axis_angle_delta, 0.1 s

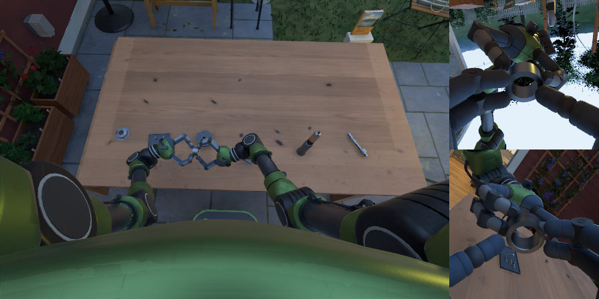R 399 129 207, 12 99 7, 72 -13 68, 35, tips 0 -26 129, 12 26 130, -12 25 131. L 400 139 211, -7 -100 1, 97 -7 24, 22, tips 0 19 127, 12 -21 131, -12 -20 131. Base. Camera 89 3 1045, 36 1 -93, 3 -100 0

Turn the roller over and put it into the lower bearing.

right position: 0.0 0.0 0.1; gripper: 2.7; thumb: 0.0 0.5 0.0; index: 0.0 -0.5 0.0; middle: 0.0 -0.5 0.0
left position: 0.0 0.0 0.0; rotation: 0.19 -0.81 -0.56 0.1; gripper: 0.7; thumb: 0.0 -0.9 -0.5; index: 0.0 0.7 -0.3; middle: 0.0 0.7 -0.3
base: 0.0 0.0 0.0
